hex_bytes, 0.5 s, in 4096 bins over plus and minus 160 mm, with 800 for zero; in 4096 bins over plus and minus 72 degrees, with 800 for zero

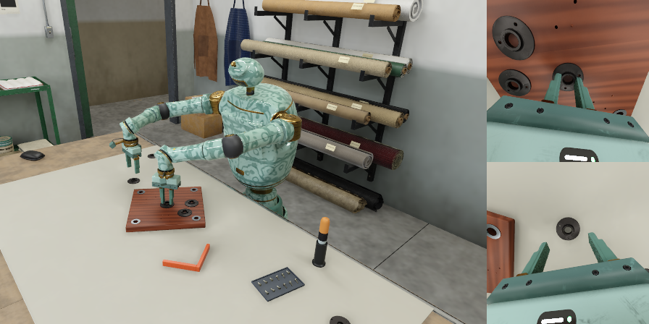R -507 790 1612, 0 100 -1, -66 0 75, 76. L -296 820 1363, -1 100 -2, -98 -1 18, 26. Base. Camera 863, 2 42 91, 100 -4 0

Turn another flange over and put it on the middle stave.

8008008008008008004FA8087F77F07FD7F9804A61800800800
